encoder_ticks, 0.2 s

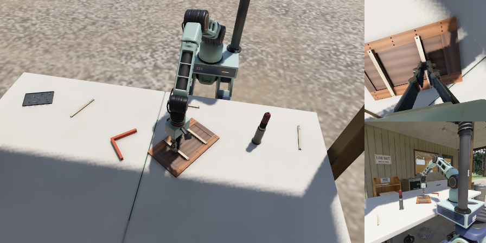R joints 17 50 12 79 -12 53 -57, 614 -100 36, 0 0 -100, 82 -57 0, 10. Torso joints 280. Base. Camera 1334 -17 1035, -66 -6 -75, -15 99 5
2239,2615,2179,2944,1917,2647,1396,10,280,0,0,2048

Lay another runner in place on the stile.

2239,2618,2179,2945,1916,2643,1396,0,280,0,0,2048
